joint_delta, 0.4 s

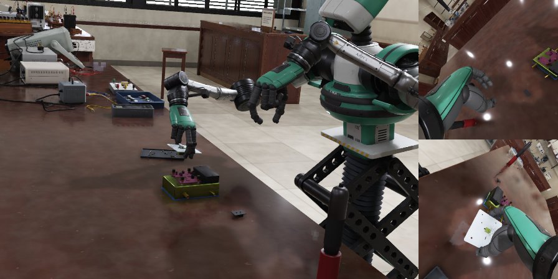R joints 58 30 -37 77 79 -87 -68, 570 -141 71, 9 -2 -100, -7 100 -3, 80, tips 15 -1 125, 23 96 126, 7 92 125, -10 42 58, -21 41 53. L joints 83 72 -51 115 71 -84 38, 520 297 279, 0 0 -100, -100 0 0, 31, tips 15 -24 124, 24 -69 125, 6 -70 125, -10 -41 66, -21 -39 60. Torso joints 207. Base. Camera 1100 1374 540, -36 -89 -26, -93 36 8

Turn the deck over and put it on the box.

R570460484426503434537485t501507500i500495501m500499500r500500500l500500500 L500500500500500499500501t500500500i500500500r500500499l500500499 B500500500
